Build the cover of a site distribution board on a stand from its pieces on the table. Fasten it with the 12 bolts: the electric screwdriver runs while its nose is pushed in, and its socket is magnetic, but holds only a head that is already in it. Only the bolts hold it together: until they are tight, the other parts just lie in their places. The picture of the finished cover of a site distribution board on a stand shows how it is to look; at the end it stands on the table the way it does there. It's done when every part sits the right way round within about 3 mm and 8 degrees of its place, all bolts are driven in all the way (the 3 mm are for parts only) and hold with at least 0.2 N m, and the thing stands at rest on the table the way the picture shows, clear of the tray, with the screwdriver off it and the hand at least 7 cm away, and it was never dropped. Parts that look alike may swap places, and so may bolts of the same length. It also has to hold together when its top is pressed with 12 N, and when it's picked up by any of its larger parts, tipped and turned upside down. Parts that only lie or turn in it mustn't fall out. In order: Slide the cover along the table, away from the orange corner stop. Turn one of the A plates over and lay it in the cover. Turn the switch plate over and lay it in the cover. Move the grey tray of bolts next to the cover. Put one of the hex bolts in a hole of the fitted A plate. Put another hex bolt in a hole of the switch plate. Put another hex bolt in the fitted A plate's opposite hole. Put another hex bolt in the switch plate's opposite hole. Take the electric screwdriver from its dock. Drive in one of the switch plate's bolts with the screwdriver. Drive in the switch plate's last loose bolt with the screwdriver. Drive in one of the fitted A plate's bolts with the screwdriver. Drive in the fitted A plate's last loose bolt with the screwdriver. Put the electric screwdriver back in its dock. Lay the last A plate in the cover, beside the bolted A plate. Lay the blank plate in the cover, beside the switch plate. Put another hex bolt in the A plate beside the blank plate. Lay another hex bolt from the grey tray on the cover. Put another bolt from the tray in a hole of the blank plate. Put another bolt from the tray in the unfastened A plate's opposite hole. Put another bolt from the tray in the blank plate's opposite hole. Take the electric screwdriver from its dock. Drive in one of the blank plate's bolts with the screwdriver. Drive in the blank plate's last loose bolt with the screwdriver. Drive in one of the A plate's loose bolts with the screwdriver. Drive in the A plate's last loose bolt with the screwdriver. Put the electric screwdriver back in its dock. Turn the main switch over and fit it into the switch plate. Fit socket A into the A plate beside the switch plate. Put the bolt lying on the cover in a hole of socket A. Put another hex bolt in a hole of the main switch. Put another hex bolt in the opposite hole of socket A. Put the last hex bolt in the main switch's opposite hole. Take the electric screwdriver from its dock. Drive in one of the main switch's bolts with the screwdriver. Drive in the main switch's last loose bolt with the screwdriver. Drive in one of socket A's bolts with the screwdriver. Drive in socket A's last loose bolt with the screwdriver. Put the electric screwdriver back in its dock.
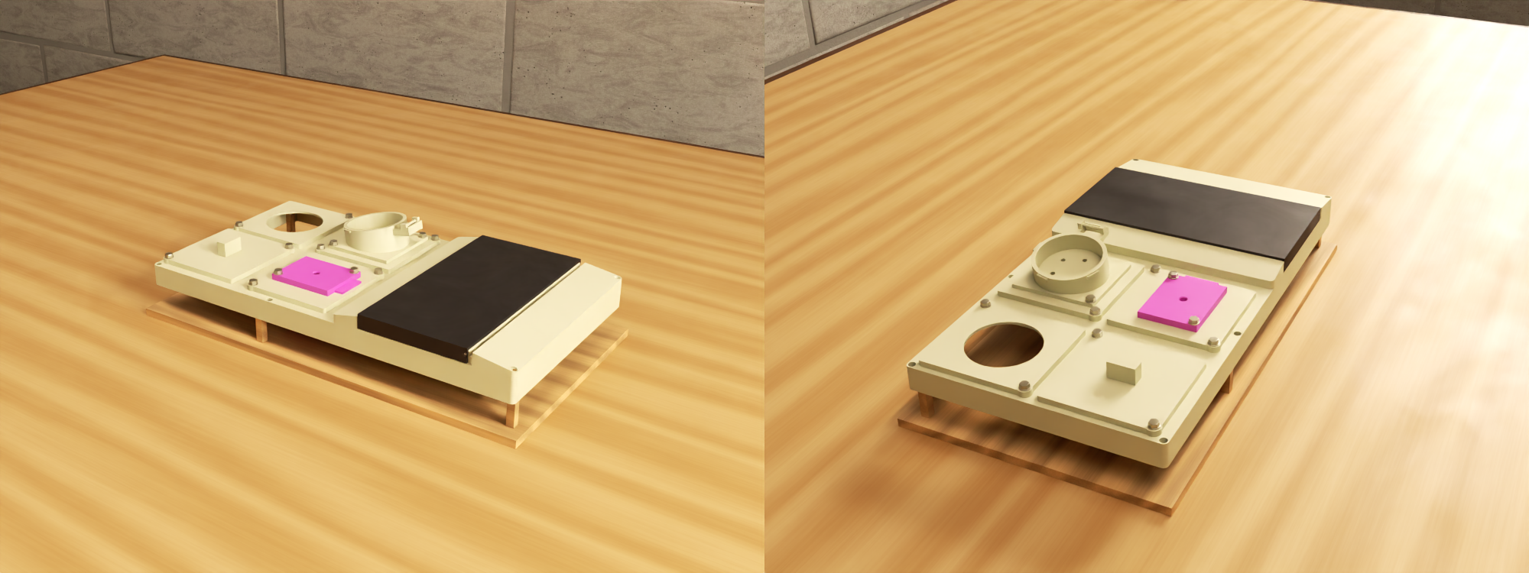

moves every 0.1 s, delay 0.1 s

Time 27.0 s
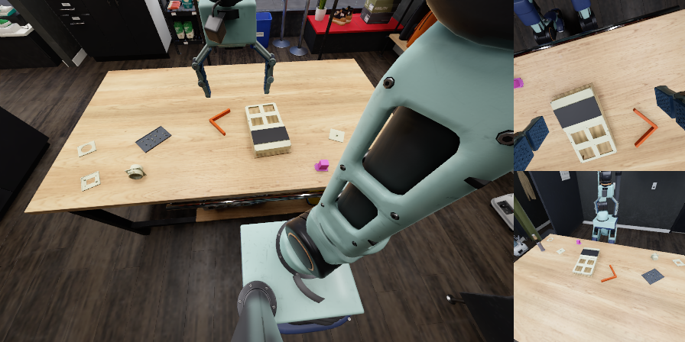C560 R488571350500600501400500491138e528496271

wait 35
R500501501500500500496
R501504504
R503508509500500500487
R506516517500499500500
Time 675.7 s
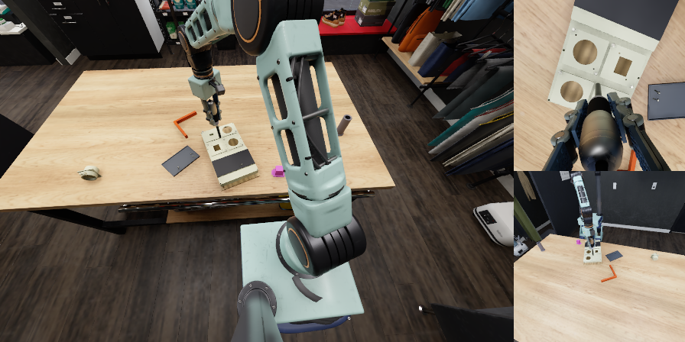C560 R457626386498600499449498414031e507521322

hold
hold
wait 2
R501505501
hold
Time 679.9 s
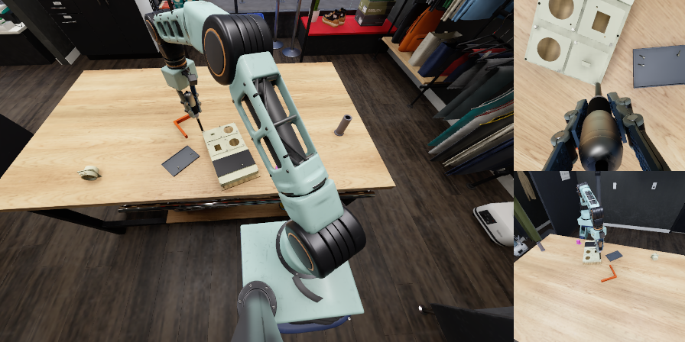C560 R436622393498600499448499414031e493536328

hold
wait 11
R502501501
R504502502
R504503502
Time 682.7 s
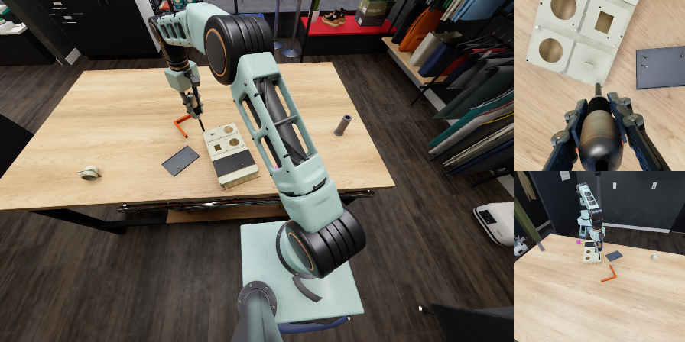C560 R437624394499600499448499414031e493537329

hold
hold
hold
R501504501
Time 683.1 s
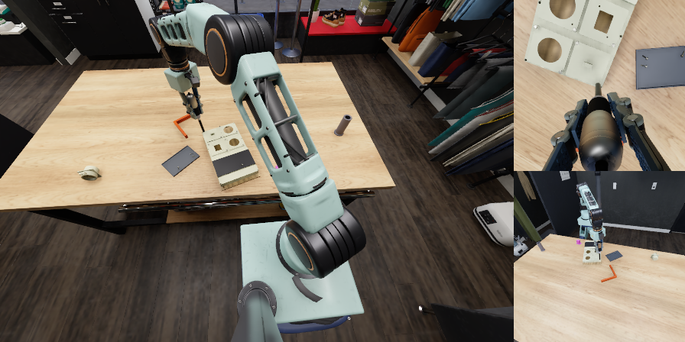C560 R436625394498600499448498414031e494536329

hold
hold
R500504500
hold
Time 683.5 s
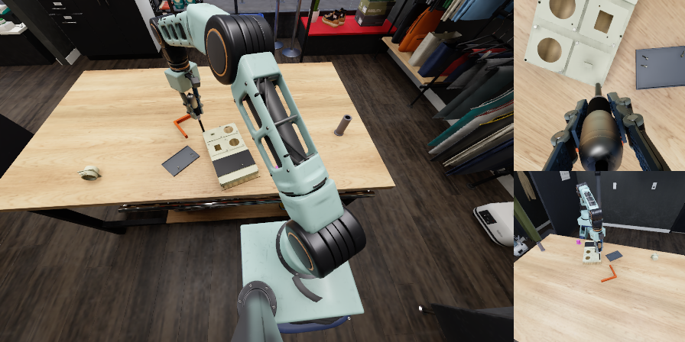C560 R437625394498600499448498414031e494537329

hold
R501504501
hold
R500505501
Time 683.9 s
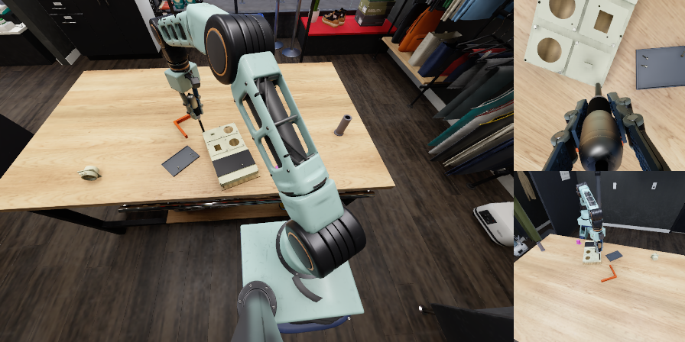C560 R436625394498600500448498414031e494536329

hold
hold
hold
R501504501
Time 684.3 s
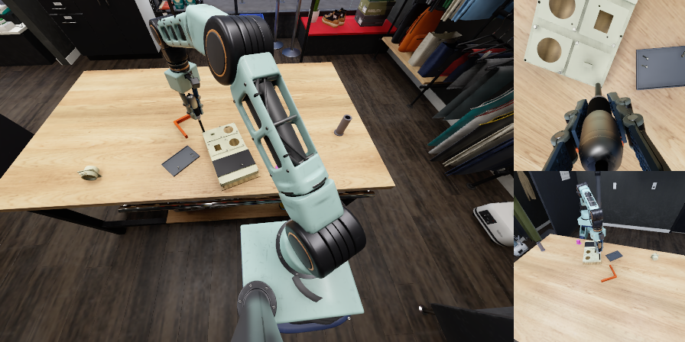C560 R436625394498600500448499414031e493537329

hold
R501504501
hold
hold
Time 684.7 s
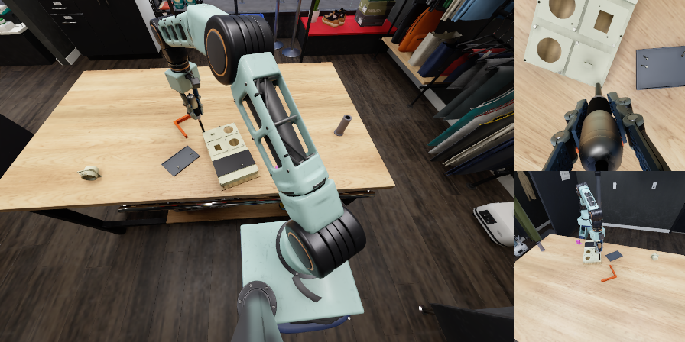C560 R436625394498600499448498414031e494537329

R500505500
hold
hold
hold
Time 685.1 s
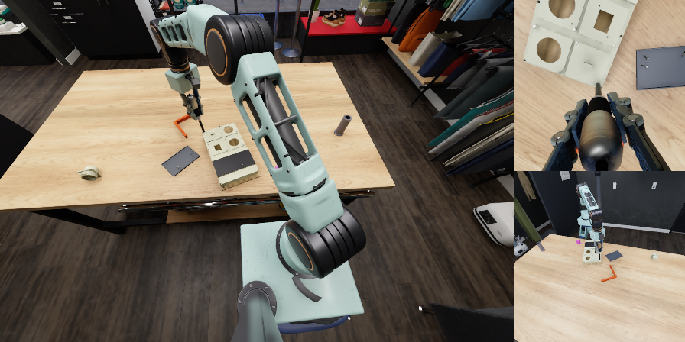C560 R436626394498600500448499414031e494537329

R501504501
hold
R501504501
hold
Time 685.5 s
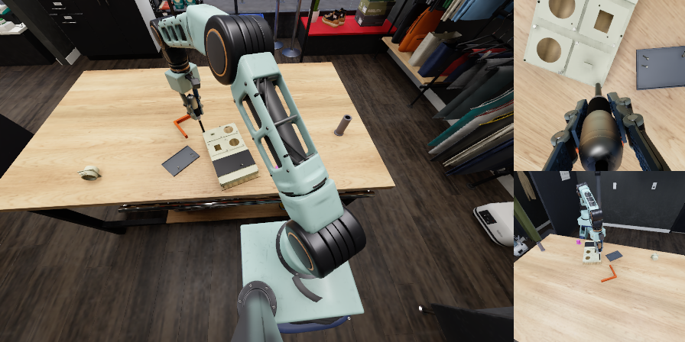C560 R437626394498600499448498414031e494537329

hold
hold
Re495501498
hold
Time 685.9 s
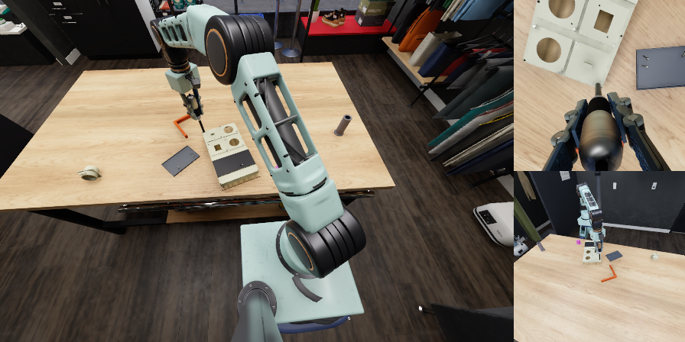C560 R437626394498600499448498414031e494537329

hold
R500504500
hold
R500505501
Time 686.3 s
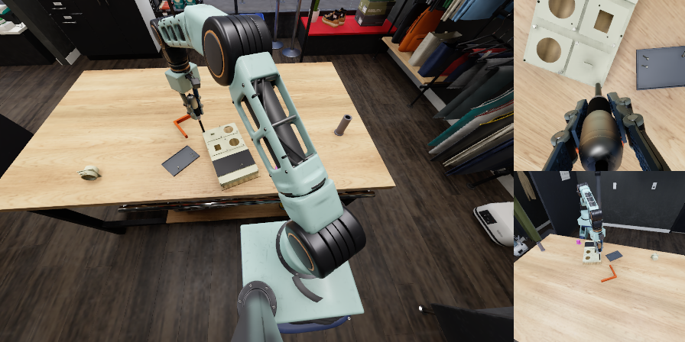C560 R437626394498600499448498414031e493536328

hold
hold
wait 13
R500503500
R500500500
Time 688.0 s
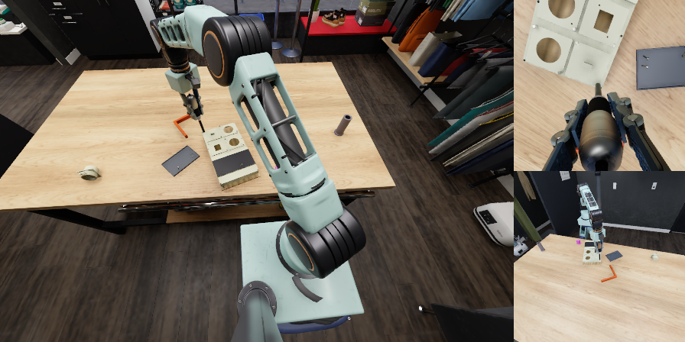C560 R436626394498600499448498414031e493537328

R503499502498500502500
R507500505496500506500
R511502508493500510500
R513503509492500511500
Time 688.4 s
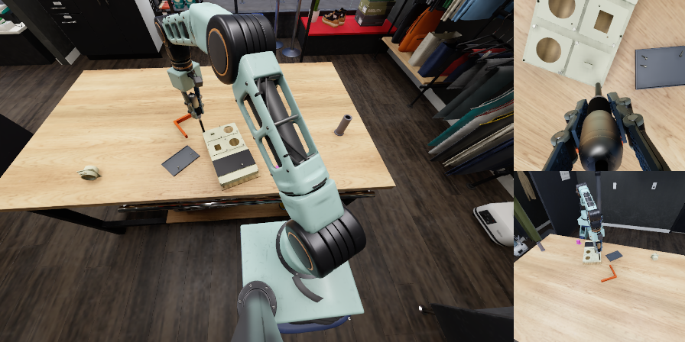C560 R438625394494600496449493414031e496536330

R513504509492500511500
R512504509492500511500
R511505509492500512500
R511505508492500511500
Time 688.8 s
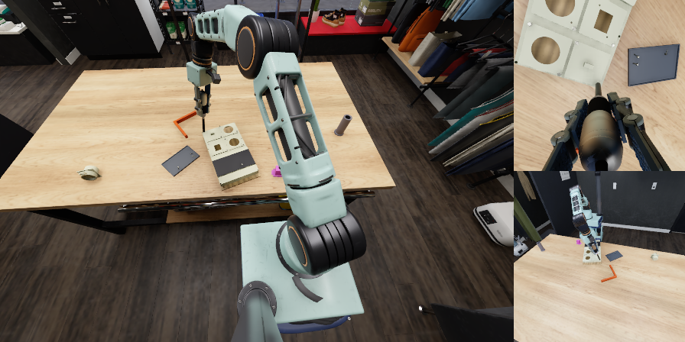C560 R443626398475595483452473417031e506541338

R508503505495500508500
R504499502
R502495501
R502492502
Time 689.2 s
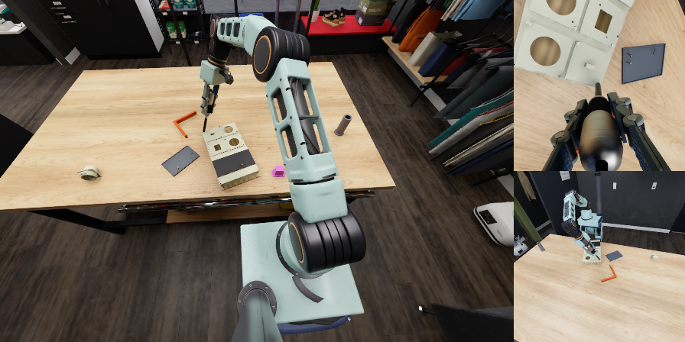C560 R447627401463590475456460420031e513546342

R503493502500502499500
R502494501500504499500
R502495500501510497500
R504495501503518495500
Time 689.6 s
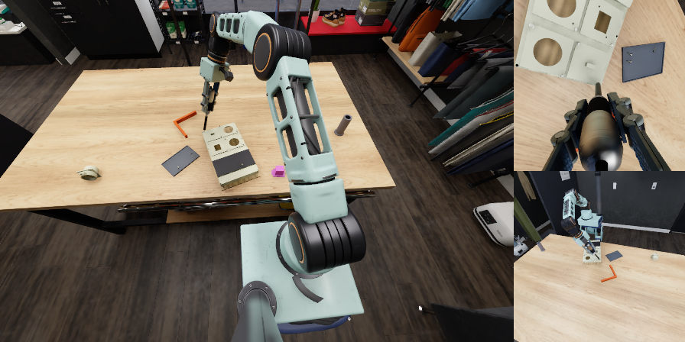C560 R448624401464590476453461421031e513545341

R505494501504525492500
R505495500503527491500
R505496500502528490500
R507496500501529490500
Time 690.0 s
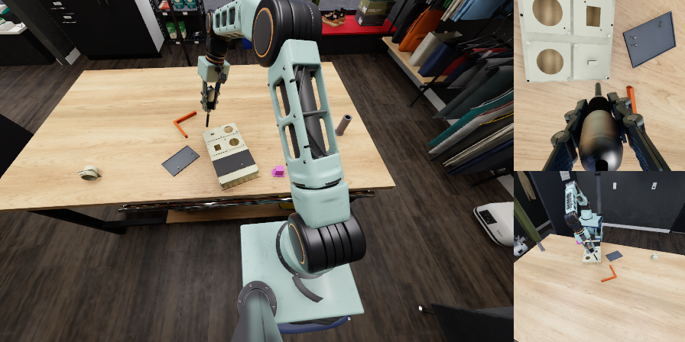C560 R449623402467594490429469436031e512532333

R506495500500529490500
R506496500499528489500
R506496500498528489500
R506496500497528490500
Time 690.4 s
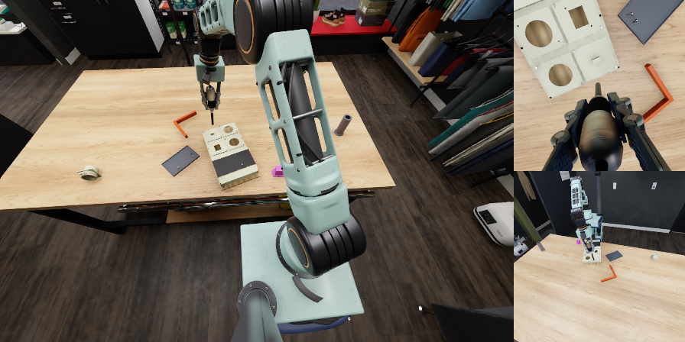C560 R452622402483599503404484478031e505527326

R505497499497525492500
R504500499497522493500
R503502500498515495500
R502504500499507498500
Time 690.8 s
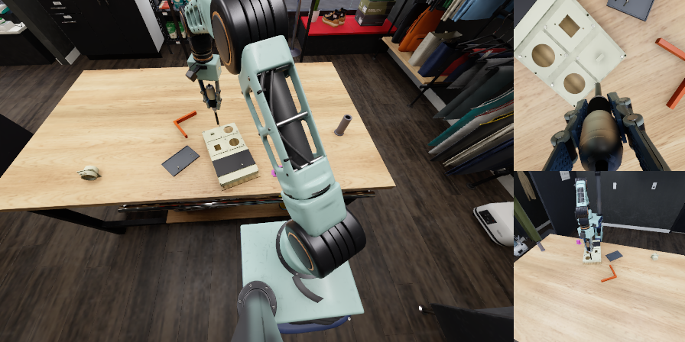C560 R455621402497600502401497516031e497529325

R501502500
hold
R500499500
hold
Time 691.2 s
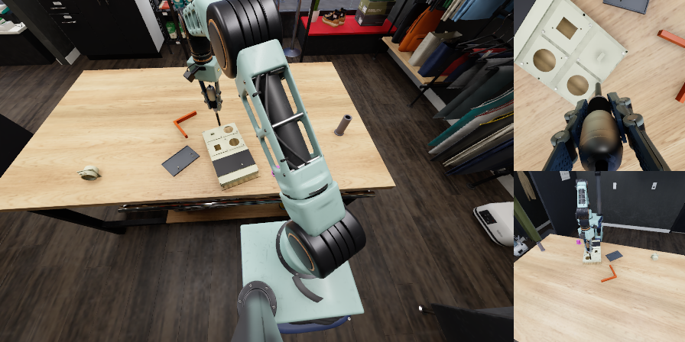C560 R455622402499600502403499522031e496531325

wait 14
R500500501
R500500502
hold
R500500500
hold
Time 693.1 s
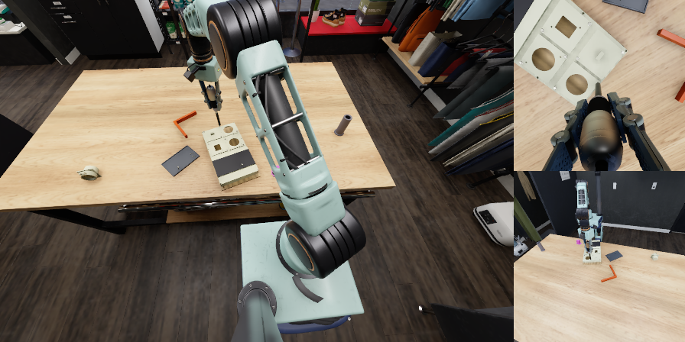C560 R455622403499600502403499522031e496531326

R500501500
hold
hold
hold
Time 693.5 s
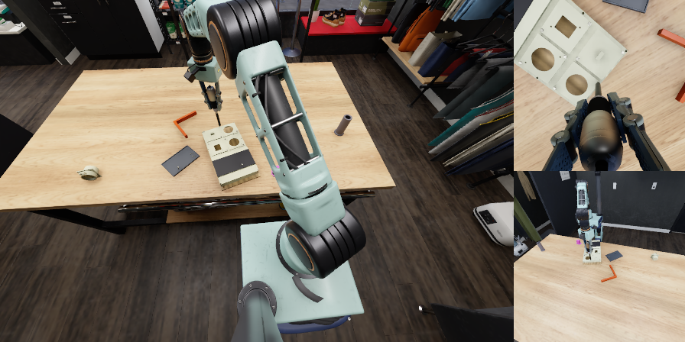C560 R455623403499600502403499522031e496531326

R500500499
hold
R500500498
R499500497
hold
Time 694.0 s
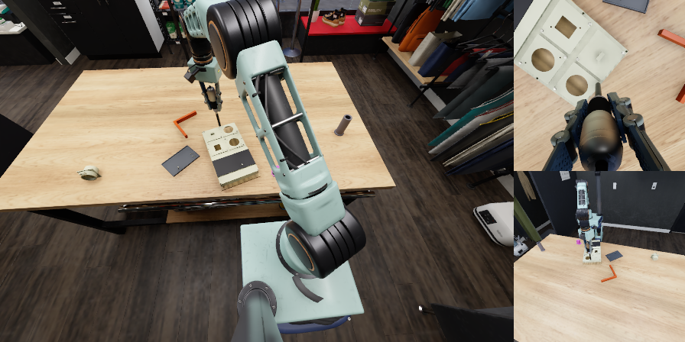C560 R455623402499600502403499522031e496531326

R499500498
hold
hold
R500501500
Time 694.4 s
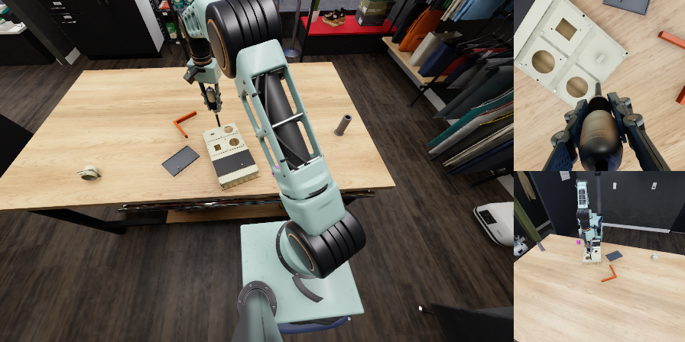C560 R455623402499600502403499522031e496530325

hold
R501500501
hold
R501501501
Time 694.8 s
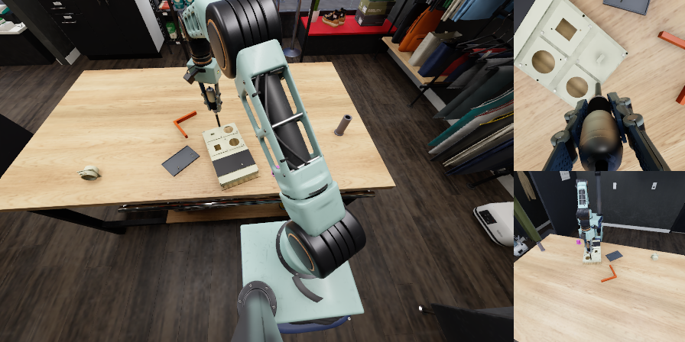C560 R455623402499600502403499522031e496531325

hold
R500500500
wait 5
R500501500
R500502500
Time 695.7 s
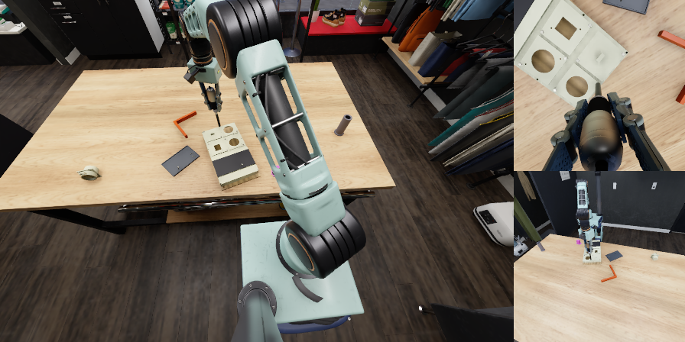C560 R455623402499600502403499522031e496531325

R500503500
R500504500
R500504500
hold
R500504499
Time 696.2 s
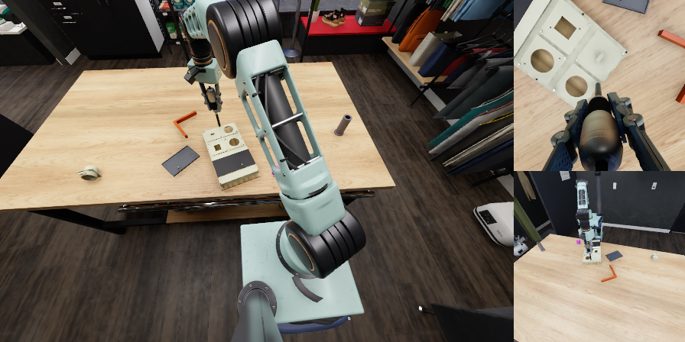C560 R455624402499600502403499522031e496531326

R500505499
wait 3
R500505499
hold
hold
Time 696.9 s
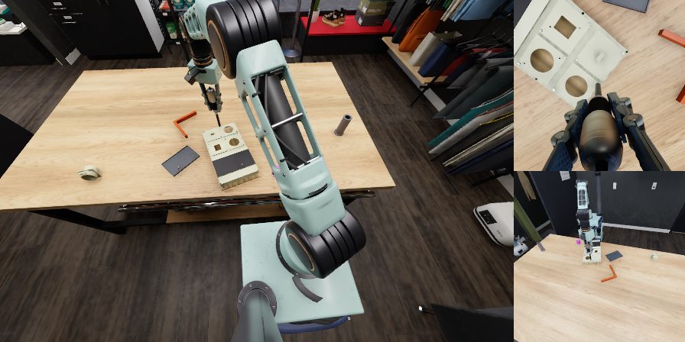C560 R455624403499600502403499522031e496531326

R499505499
hold
hold
R500505499
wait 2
R500505499
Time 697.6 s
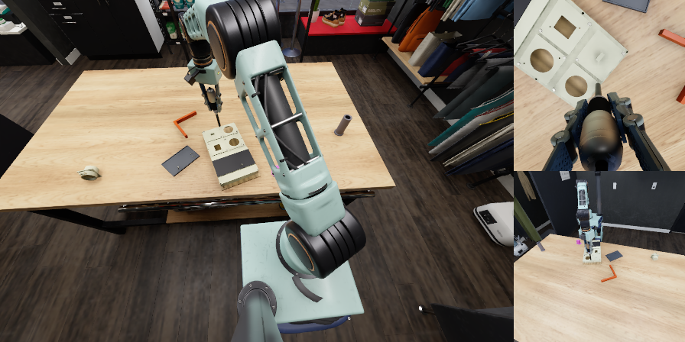C560 R455624403499600503403499522031e496531326

hold
R500506499
hold
R500505499
hold
hold
R500506499
hold
R500505499
hold
hold
R500506499
hold
hold
R500505499
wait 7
R500503499
R499502498
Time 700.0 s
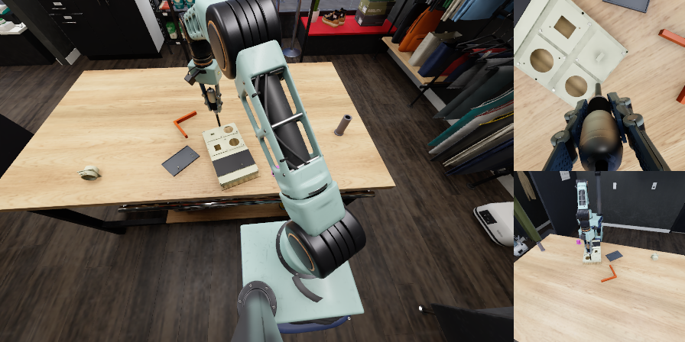C560 R455624403499600502403499522031e496531326

hold
R499503497
R499502497
R499501497498500500500
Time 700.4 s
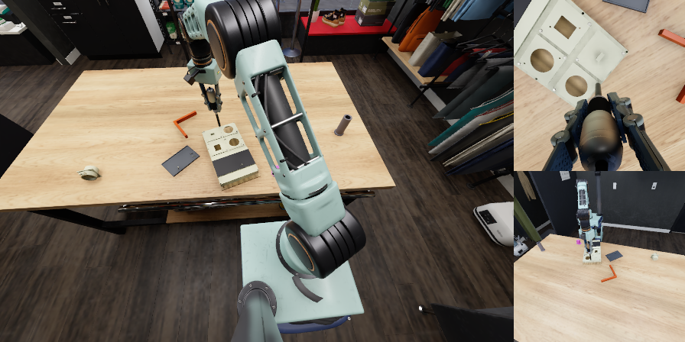C560 R455624402500600503403499522031e496531325

hold
R499502498
hold
R500501499
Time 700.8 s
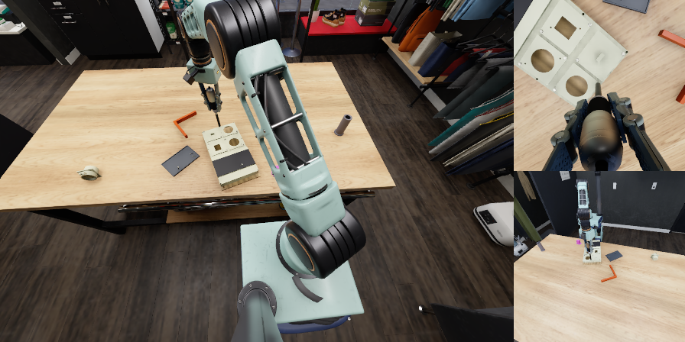C560 R455623402500600503402499522031e496531325

hold
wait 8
R500502499
R500503499
R500504499
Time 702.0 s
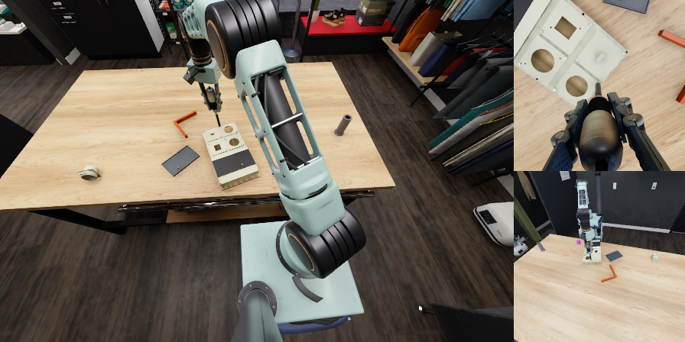C560 R455623402500600502403499522031e496531325

hold
R500504498
hold
R500505499
hold
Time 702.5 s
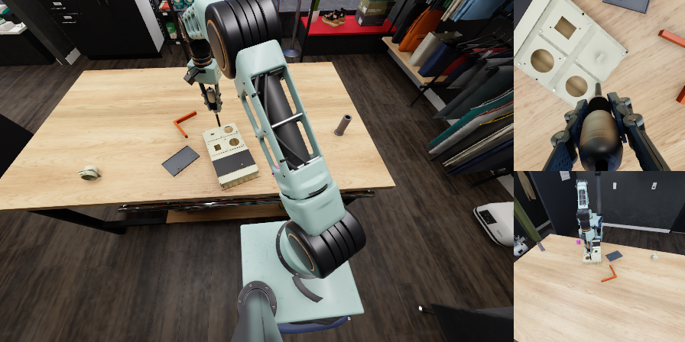C560 R455624402499600503403499522031e496531325

hold
hold
R501504499
R500505499
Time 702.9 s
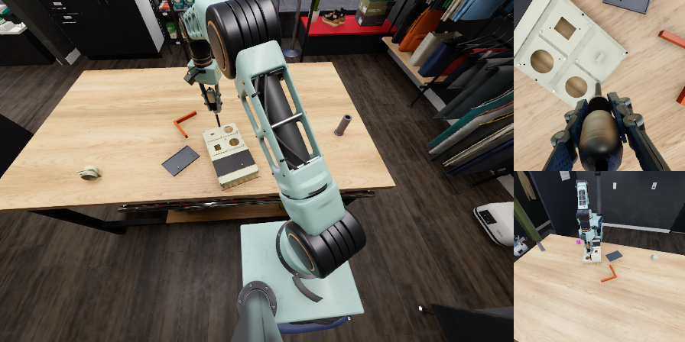C560 R455624402499600502403499522031e496531326

hold
hold
R500505499
hold
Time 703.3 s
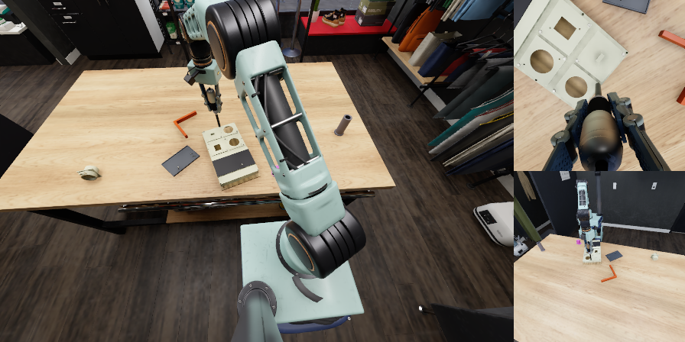C560 R455624402499600502403499522031e496531326

hold
hold
R501505499
hold
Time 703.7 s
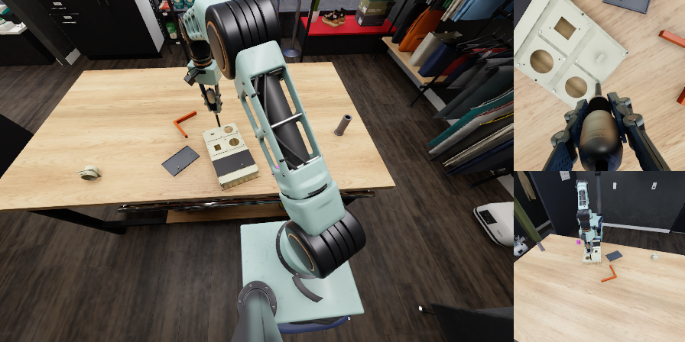C560 R455625402499600502403499522031e496531326

R500505499
hold
R500505499
hold
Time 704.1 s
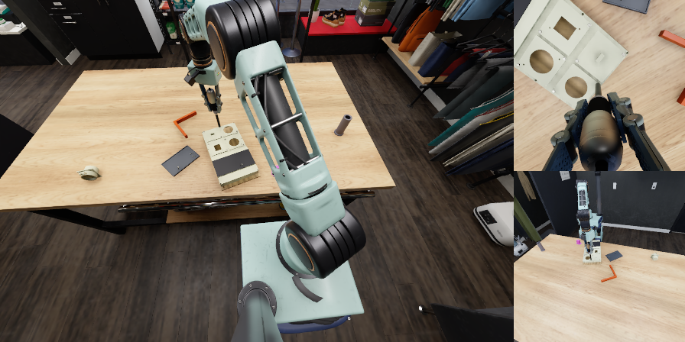C560 R455625402499600502403499522031e496531326

hold
R500505499
hold
R500505499
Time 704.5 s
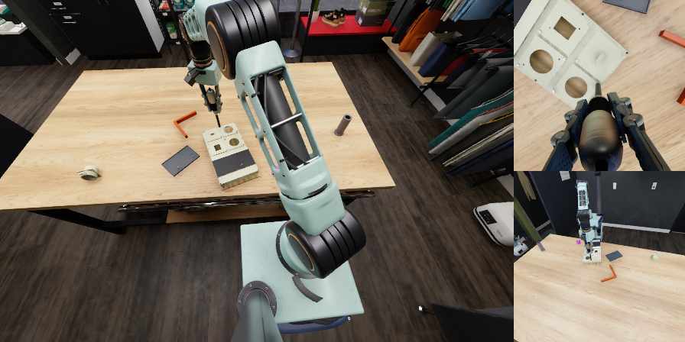C560 R455625402499600502403499522031e496531326

hold
R500505499
hold
R500505499
